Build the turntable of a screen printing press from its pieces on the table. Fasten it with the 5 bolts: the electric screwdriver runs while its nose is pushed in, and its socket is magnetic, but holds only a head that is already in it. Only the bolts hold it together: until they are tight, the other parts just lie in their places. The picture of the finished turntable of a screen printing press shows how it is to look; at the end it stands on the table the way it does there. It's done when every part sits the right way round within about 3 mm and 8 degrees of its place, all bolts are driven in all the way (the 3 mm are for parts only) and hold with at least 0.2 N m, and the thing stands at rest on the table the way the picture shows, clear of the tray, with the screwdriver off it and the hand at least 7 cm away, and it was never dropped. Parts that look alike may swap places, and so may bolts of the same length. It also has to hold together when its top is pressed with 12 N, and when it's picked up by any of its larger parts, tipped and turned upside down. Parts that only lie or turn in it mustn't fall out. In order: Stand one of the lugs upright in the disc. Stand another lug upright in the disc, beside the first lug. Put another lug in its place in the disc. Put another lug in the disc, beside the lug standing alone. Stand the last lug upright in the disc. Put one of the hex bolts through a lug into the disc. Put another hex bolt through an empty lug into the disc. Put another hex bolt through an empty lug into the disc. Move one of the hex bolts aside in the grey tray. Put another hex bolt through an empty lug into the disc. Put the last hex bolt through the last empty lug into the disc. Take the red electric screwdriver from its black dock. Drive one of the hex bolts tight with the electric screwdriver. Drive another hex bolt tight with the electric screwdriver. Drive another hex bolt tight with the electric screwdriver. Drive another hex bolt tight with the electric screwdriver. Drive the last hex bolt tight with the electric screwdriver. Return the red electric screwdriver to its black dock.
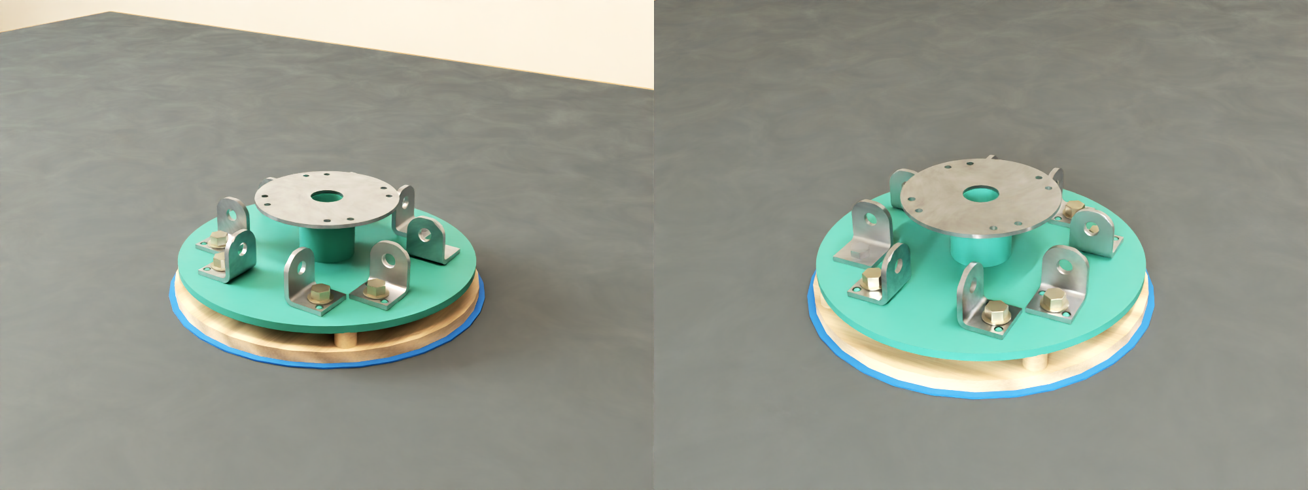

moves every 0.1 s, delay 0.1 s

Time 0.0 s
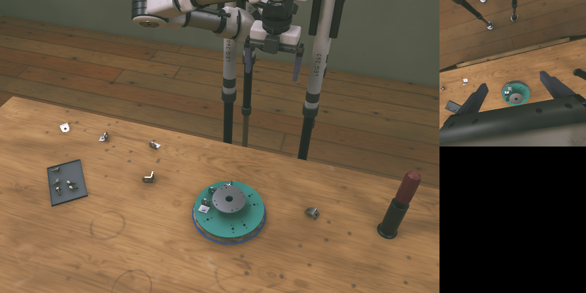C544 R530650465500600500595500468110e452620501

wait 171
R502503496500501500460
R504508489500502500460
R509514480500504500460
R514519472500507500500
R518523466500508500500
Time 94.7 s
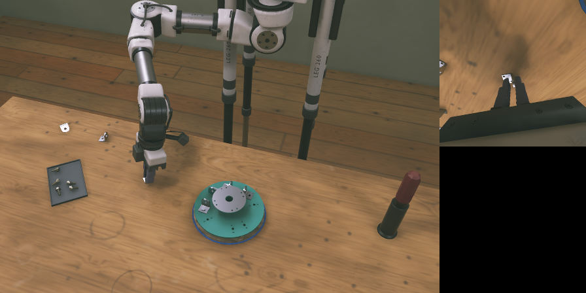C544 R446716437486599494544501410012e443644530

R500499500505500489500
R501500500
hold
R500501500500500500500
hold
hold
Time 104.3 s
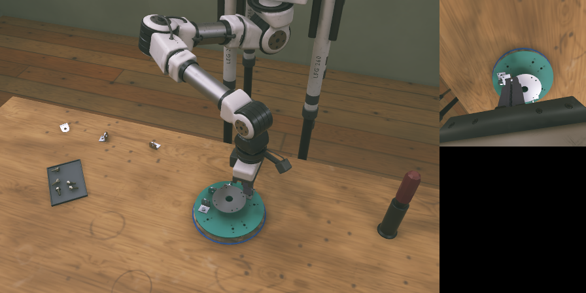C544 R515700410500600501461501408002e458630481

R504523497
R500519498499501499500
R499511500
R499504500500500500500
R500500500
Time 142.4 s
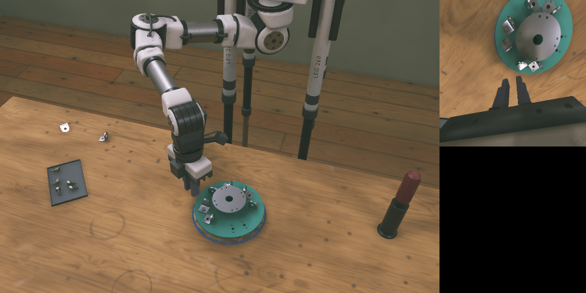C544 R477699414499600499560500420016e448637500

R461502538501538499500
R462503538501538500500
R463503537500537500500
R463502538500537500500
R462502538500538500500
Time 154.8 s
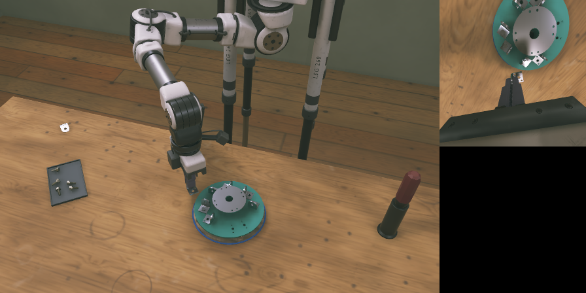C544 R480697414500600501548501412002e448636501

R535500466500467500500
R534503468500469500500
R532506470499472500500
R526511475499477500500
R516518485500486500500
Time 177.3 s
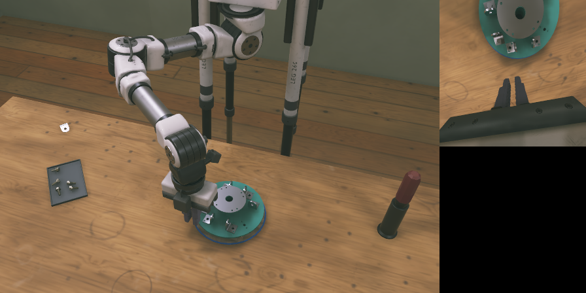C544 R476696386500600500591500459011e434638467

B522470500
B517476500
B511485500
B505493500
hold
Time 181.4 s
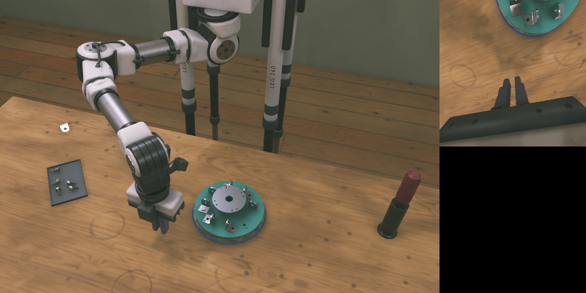C544 R463696382500600500591500459011e421638463

R495500507500512500500
R490501513501521500500
R486501517501530499500
R483501520501535499500
R482501521501536499500
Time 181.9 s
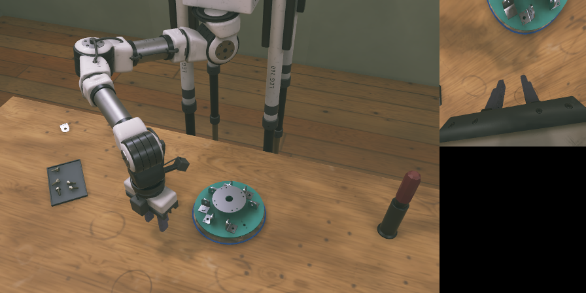C544 R458696388500600501571500429034e417637470

R483501521501536499500
R483502520500536499500
R482502520500536499500
R482501521500536498500
R483501521501537498500
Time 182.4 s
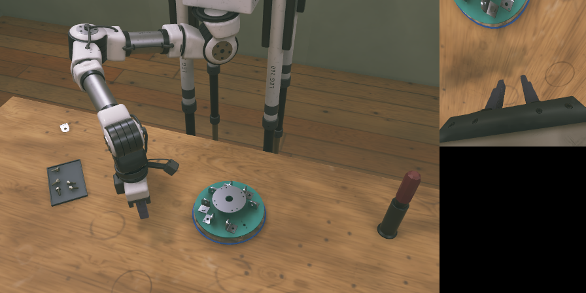C544 R450697397502600500519500402034e412635480

R483502521500537498500
R482502521500536499500
R482501522500536499500
R483501522499536498500
R483501523499536498500
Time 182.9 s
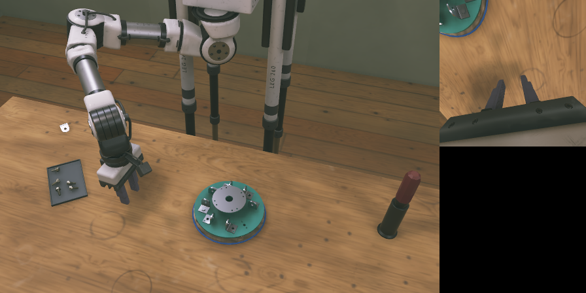C544 R440698409504600498454500411034e409632495

R482501523499536499500
R482501522499537499500
R482501523498537499500
R482502523498536499500
R482502522498536499500
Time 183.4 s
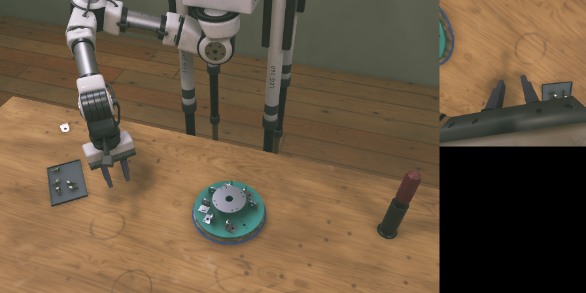C544 R430698421504600492408500460034e408628512

R482501522498536500500
R483501522498536500500e503500528
R482502523497536500500e501508528
R482503523497536501500
R482502524498536501500
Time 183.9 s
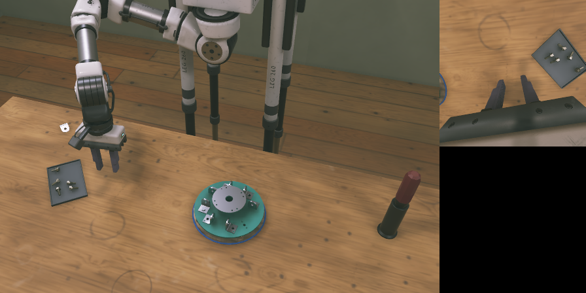C544 R421699433497599487403500525034e409626528

R481501524498536502500e508495522
R480501524498536502500e505508523
R481501524498536503500
R481502523498536503500e506498516
R481502524498536504500
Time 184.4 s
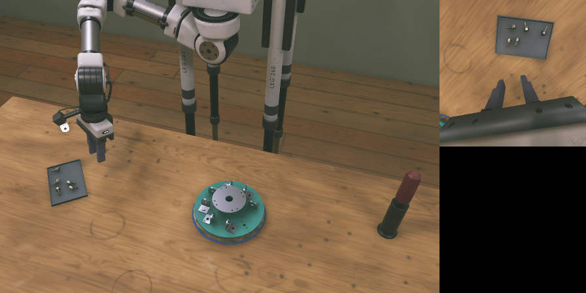C544 R411700445485598488439500579034e412626540

R481503524498536504500e503505513
R480503525499536505500e500510511
R479503525500536505500
R478502526501535506500
R478501527502535507500
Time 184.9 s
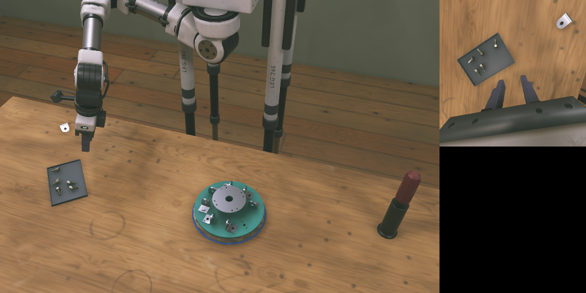C544 R400702458473596500500500600034e414627547

R477501529503534509500
R476501529504533510500e498506498
R475501530506530511500e495513496
R474502530510526513500
R474503531513521515500
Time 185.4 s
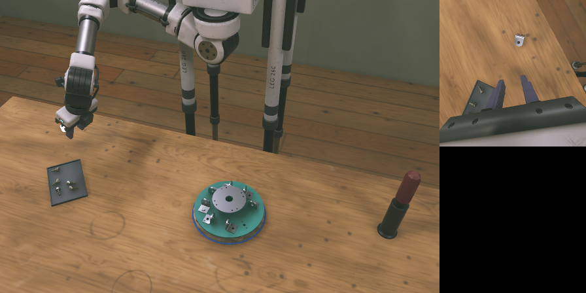C544 R388702473465590525558500582034e414627546

R474505532515519515500
R474508530515517513500e493497476
R476511527515515511500
R483514520512511508500
R491516512507507505500
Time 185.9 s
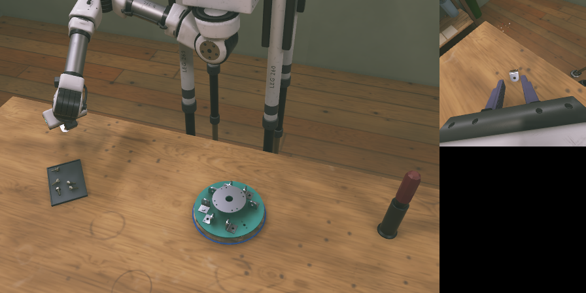C544 R374706489459570558582500557034e411626535

R496512505503503502500
hold
hold
hold
hold
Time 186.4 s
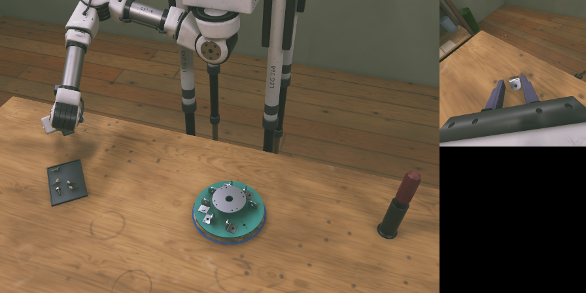C544 R372710492460564565585500552034e409630532

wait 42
R500501501
R501506501
R502511501
R501513501
R500512502
R499510503
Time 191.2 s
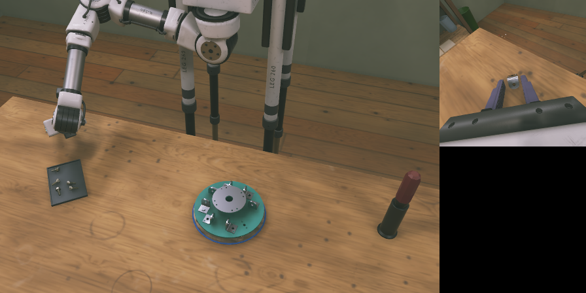C544 R372714493460564565585500552034e408632532

R498508503
R498504502
hold
hold
R500500500500500500487
hold
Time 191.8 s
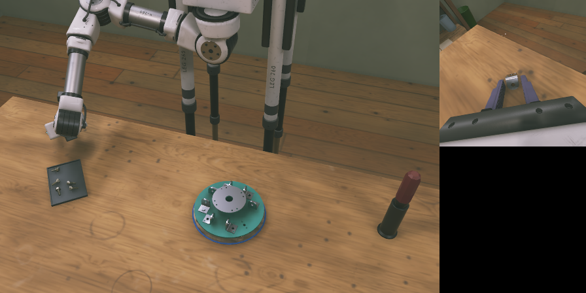C544 R371717494460564565585500552034e408634532

hold
hold
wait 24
R500499500
R500493500498499499500
R500487501495498497500
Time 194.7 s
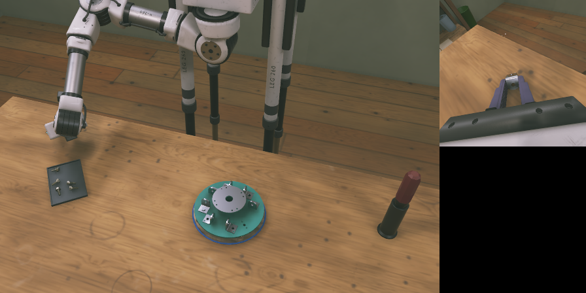C544 R371717494460564565585500552024e408634532

R500486501489496492500
R501490500483494488500
R501493501480493487500
R501495501480492486500
R500497500481492485500
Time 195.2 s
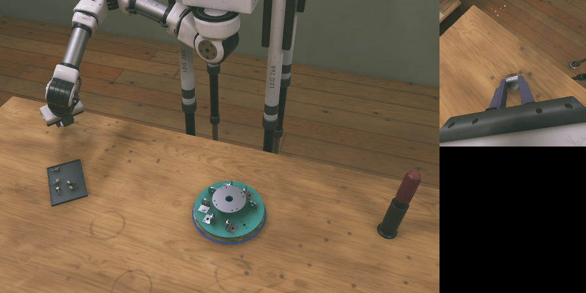C544 R372711494468585542580500560024e414628547

R500498500481493485500
R500499500482493485500
R500500500482492484500
R500500500483492483500
R500500500483493483500
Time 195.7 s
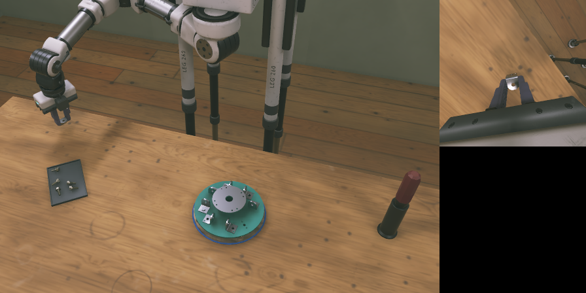C544 R372711494492599508571500571024e421635564

R500500500484493482500
R500501500484492482500
R500501501485492481500
R500501501485493481500
R501501500486493481500
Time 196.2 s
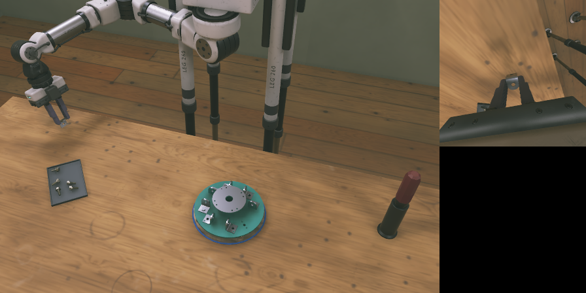C544 R372711494530593479559500581024e421651567

R501502499486492481500
R500503500487492481500
R500505500489493481500
R500507500493495487500
R501508500497498493500
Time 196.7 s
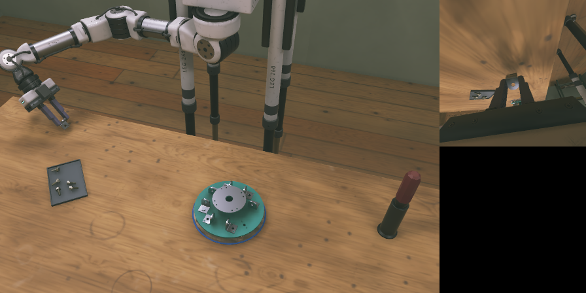C544 R372712494559573467549500587024e416661559

R500506501
R497504501
R495503502500500500500
R495505502
R496505501
